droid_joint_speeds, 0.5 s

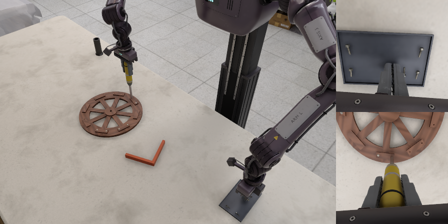R joints 48 77 -78 115 -67 -19 121, 335 -333 949, -1 0 -100, 3 -100 0, 29. L joints 53 57 -105 74 -40 -7 17, 386 396 782, 0 0 -100, -100 -1 0, 2. Torso joints 897. Base. Camera 950 569 1739, -50 -51 -70, -71 70 -1

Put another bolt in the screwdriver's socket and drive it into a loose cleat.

[0.00, 0.00, 0.00, -0.01, 0.00, 0.00, -0.01, 1.00, 0.05, 0.08, 0.03, 0.12, -0.07, -0.03, 0.02, 1.00, 0.000, 0.000, 0.000, 0.000]
